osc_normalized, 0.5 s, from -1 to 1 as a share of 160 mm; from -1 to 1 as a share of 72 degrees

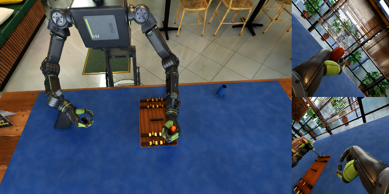R 538 -51 125, -8 90 -42, 100 9 -1, 1, tips 18 35 107, 18 59 108, 6 43 74, -10 40 66, -21 39 60. L 686 282 197, 64 -77 6, -76 -64 -12, 0, tips 35 -64 102, 20 -38 67, 6 -36 67, -9 -33 63, -22 -31 60. Base. Camera 860 225 824, -53 0 -85, 4 100 -2

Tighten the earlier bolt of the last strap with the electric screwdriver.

[0.000, 0.000, 0.000, 0.000, 0.000, 0.000, 0.97, 0.000, 0.000, 0.000, 0.000, 0.000, 0.000, 0.000, 0.000, 0.000, 0.000, 0.000, 0.000, 0.000, 0.000, 0.000, 0.007, 0.000, -0.092, 0.000, 0.000, 0.000, 1.00, 0.000, 0.000, 0.000, 0.000, 0.000, 0.000, 0.000, 0.000, 0.000, 0.000, 0.000, 0.000, -0.006, 0.000, 0.000, 0.000, 0.000, 0.000]
